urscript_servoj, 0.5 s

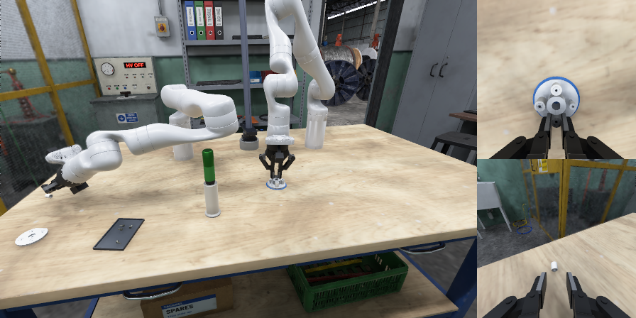R joints 23 91 79 105 -38 40 -69, 357 -710 59, -44 -75 -49, -87 50 0, 30. L joints 63 42 28 109 -32 37 -2, 371 26 34, -1 0 -100, -23 -97 0, 13. Camera 1072 -216 415, -91 13 -40, 16 99 -2
servoj([0.4038, 1.5820, 1.3768, 1.8342, -0.6657, 0.6974, -1.2052]) # right
rq_move(166) # right
servoj([1.0934, 0.7367, 0.4854, 1.8956, -0.5507, 0.6541, -0.0321]) # left
rq_move(217) # left

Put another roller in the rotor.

rq_move(168) # right
servoj([1.0903, 0.7455, 0.4804, 1.8953, -0.5547, 0.6471, -0.0300]) # left
rq_move(255) # left
